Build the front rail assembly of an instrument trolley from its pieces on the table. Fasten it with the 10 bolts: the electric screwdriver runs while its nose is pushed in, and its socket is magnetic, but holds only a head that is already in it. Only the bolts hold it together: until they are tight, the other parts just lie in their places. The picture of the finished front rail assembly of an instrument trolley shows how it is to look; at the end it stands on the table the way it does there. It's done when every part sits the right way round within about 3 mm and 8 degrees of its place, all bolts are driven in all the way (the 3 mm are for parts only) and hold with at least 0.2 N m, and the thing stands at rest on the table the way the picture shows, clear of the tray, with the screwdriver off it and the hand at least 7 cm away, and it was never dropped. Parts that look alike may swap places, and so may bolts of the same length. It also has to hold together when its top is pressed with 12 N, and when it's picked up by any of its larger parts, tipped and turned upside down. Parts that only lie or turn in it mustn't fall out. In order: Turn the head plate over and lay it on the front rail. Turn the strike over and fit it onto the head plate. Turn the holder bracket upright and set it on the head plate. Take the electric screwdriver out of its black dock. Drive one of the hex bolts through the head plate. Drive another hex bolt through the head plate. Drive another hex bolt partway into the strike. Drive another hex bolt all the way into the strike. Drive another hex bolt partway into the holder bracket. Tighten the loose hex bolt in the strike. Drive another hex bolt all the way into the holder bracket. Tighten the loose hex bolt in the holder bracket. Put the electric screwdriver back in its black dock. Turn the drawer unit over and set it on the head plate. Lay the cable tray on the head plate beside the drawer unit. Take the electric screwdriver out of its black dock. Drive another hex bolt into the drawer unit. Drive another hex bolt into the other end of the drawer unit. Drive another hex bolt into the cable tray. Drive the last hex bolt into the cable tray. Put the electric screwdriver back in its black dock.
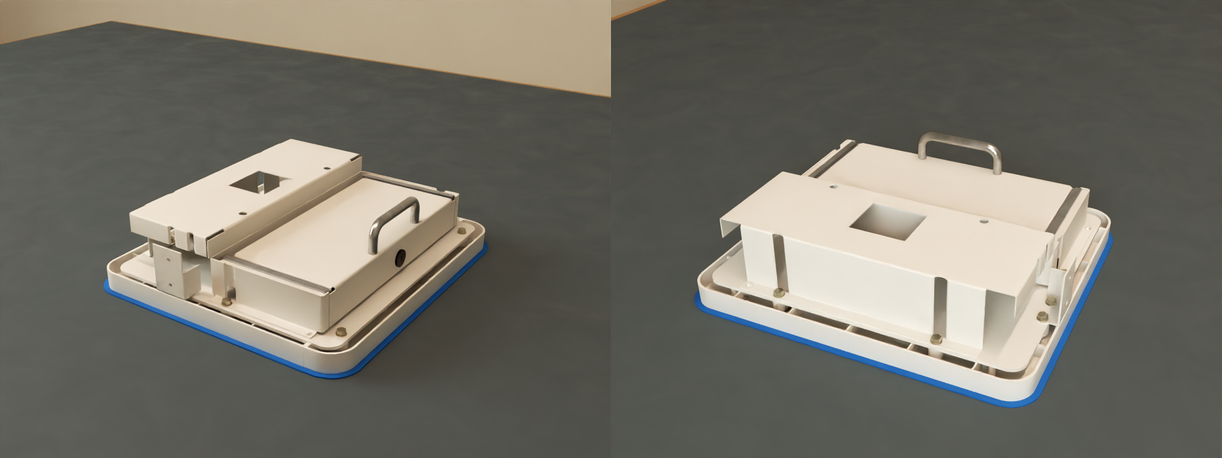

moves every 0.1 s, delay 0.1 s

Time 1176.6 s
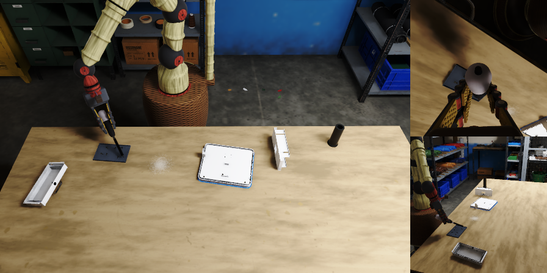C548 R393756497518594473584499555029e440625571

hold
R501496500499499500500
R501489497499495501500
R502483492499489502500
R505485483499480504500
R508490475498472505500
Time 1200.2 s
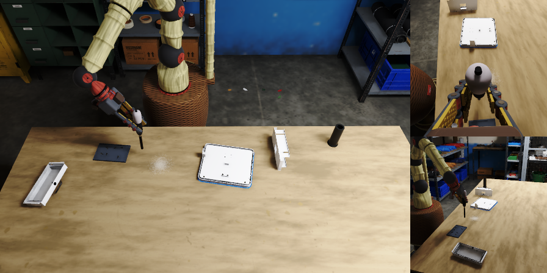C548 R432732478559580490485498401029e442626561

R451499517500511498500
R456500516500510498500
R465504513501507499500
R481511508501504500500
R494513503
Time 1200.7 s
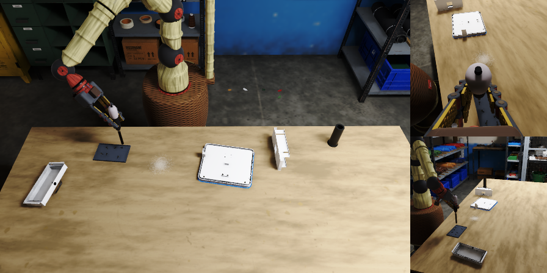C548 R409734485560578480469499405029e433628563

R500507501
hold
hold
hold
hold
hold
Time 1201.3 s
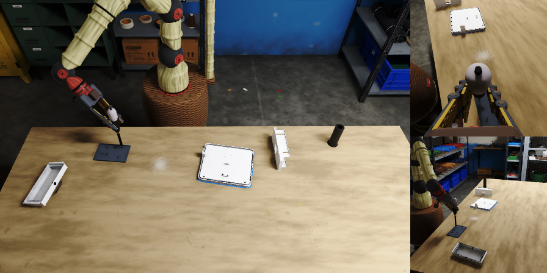C548 R408737485559578480468499405029e432629562

hold
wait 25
R498497499500495501500
R494495496500488502500
R488493492500481502500
R484492491500475502500
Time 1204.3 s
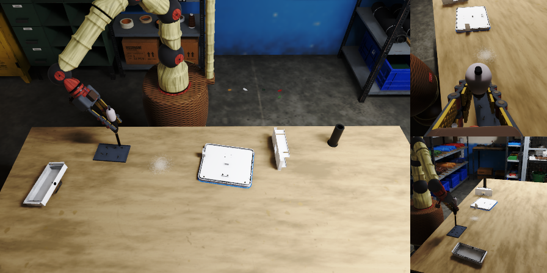C548 R406736484560579487480499402029e430630559

R481491490500472501500
R480491490500471500500
R479493491500472498500
R479496492500476496500
R485504495500485497500
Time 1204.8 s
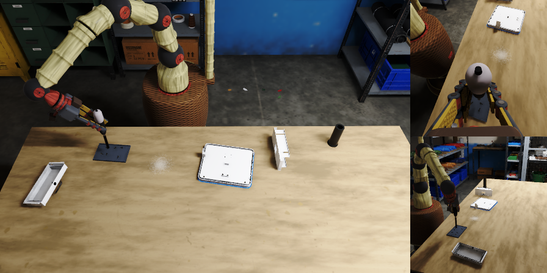C548 R394733478559579518530500405029e419639542

R494510498500493499500
R500508501
hold
hold
hold
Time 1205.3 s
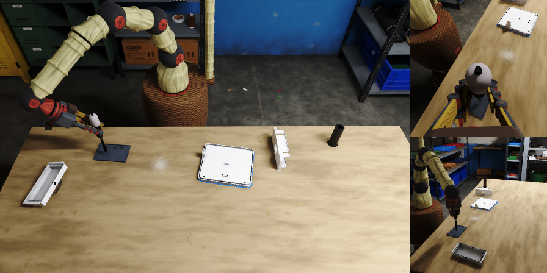C548 R391737477558577524539499408029e414644535

hold
R501498501
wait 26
R501499501500504500500
R500501501500509500500
R500503501500510500500
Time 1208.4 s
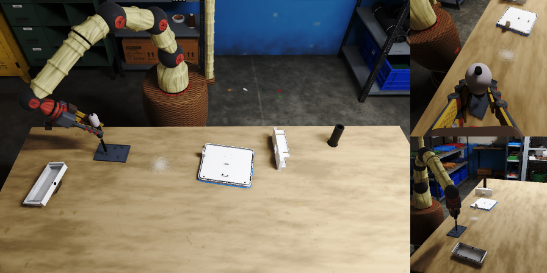C548 R391737477559577523537499407029e414644535

R500503501500509500500
R501503500500507500500
R501501500500504500500
R501500500
R501500501
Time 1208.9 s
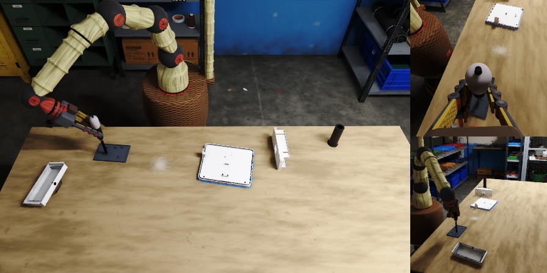C548 R391740477562577515524499403029e413644538

R501500501
R501499501
R501499501
R502500501
R501498501
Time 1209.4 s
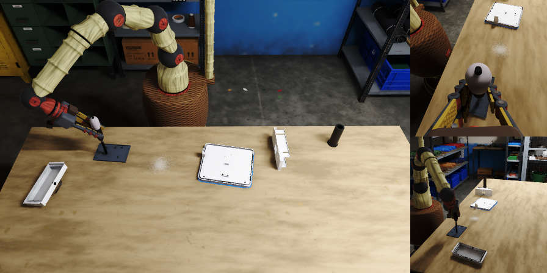C548 R391741476562577515524499403029e413644538

hold
hold
hold
hold
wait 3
R501498500500502501500
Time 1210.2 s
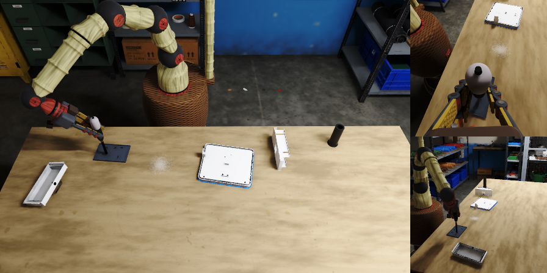C548 R391741476562577515524499403029e413644538

R500498498500505501500
R499498495499510501500
R497498493499514501500
R496498492499516500500
R495498492500516500500
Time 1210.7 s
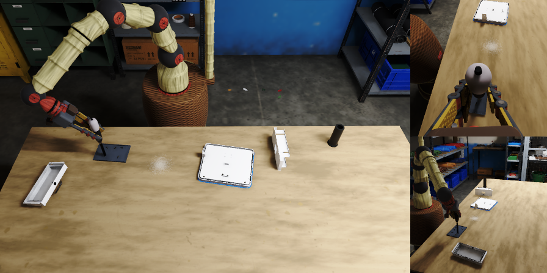C548 R390741474562578504507499400029e413643540

R493498494500517500500
R492498498500517501500
R492498502499517501500
R491498503500516501500
R491498503500515500500
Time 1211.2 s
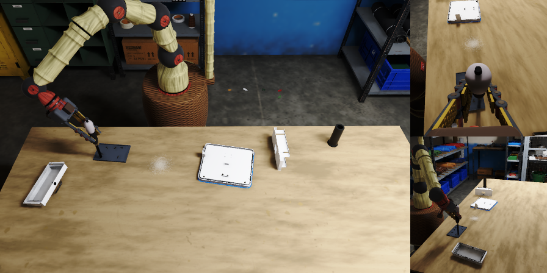C548 R386741472560578483474499404029e414640547

R491498503500513500500
R494498503500508500500
R498498501500503500500
hold
hold
